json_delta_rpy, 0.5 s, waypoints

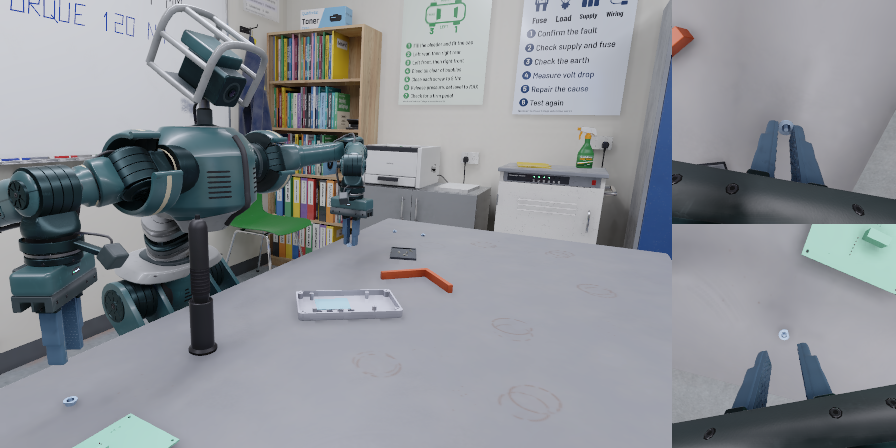R 290 -532 84, 0 0 -100, 52 -85 0, 30. L 322 244 67, 0 0 -100, -100 2 0, 14. Base. Camera 856 -839 379, -46 86 -22, 88 48 2

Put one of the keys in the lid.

{"right": {"position": {"x": -0.1, "y": -0.2, "z": -0.7}}, "left": {"position": {"x": 57.4, "y": -179.8, "z": 5.6}, "rotation": {"roll": -0.2, "pitch": 0.0, "yaw": -28.1}, "grip": 0.00}, "base": {"forward": 0.0, "left": -0.1, "turn_left": 0.0}}
